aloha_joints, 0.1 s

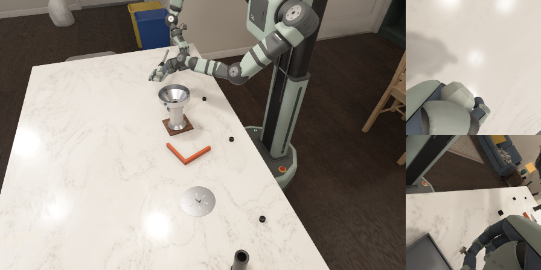R joints 109 29 -23 90 -50 -40 -121, 373 -333 830, 3 5 -100, -29 96 4, 0, tips 15 34 89, 16 45 91, 6 38 53, -8 36 47. L joints 42 -5 112 64 -6 43 57, 612 -149 872, 94 -33 6, 0 19 98, 0, tips 31 -52 87, 17 -30 65, 5 -27 61, -7 -24 58. Torso joints 768. Base. Camera 732 1052 1613, -23 -68 -70, -95 32 -1
[0.729, -0.094, 1.961, 1.110, -0.108, 0.751, 0.989, 0.00, 0.031, -0.052, 0.087, 0.017, -0.030, 0.065, 0.005, -0.027, 0.061, -0.007, -0.024, 0.058, 1.909, 0.510, -0.405, 1.574, -0.867, -0.693, -2.105, 0.00, 0.015, 0.034, 0.089, 0.016, 0.045, 0.091, 0.006, 0.038, 0.053, -0.008, 0.036, 0.047, 0.768, 0.000, 0.000, 0.000]

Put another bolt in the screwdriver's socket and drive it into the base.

[0.729, -0.094, 1.969, 1.114, -0.098, 0.756, 0.991, 0.00, 0.028, -0.064, 0.080, 0.017, -0.036, 0.043, 0.005, -0.037, 0.046, -0.008, -0.034, 0.041, 1.995, 0.568, -0.417, 1.674, -0.835, -0.568, -1.991, 0.00, 0.016, 0.044, 0.083, 0.018, 0.036, 0.085, 0.006, 0.037, 0.053, -0.008, 0.035, 0.048, 0.769, 0.000, 0.000, 0.000]
